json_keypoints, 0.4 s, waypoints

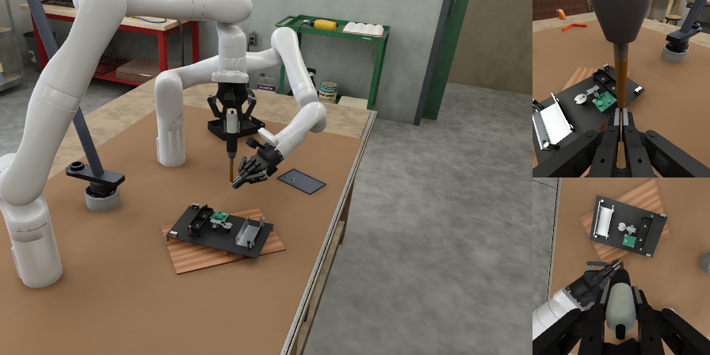R 391 97 311, 2 -2 -100, -95 -31 -2, 30. L 408 117 118, -55 -66 -52, -77 64 0, 2. Camera 830 -972 829, -25 82 -51, 94 33 6
{"right": {"points": [387.7, 99.1, 430.6, 414.4, 104.9, 311.0, 366.6, 89.3, 310.2]}, "left": {"points": [473.3, 195.4, 180.4, 399.5, 123.7, 117.6, 416.3, 109.7, 117.7]}}

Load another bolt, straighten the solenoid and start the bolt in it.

{"right": {"points": [386.8, 97.5, 430.0, 404.7, 111.2, 310.4, 375.9, 82.5, 309.7]}, "left": {"points": [473.4, 195.4, 180.6, 400.2, 123.2, 117.9, 415.6, 110.4, 118.0]}}
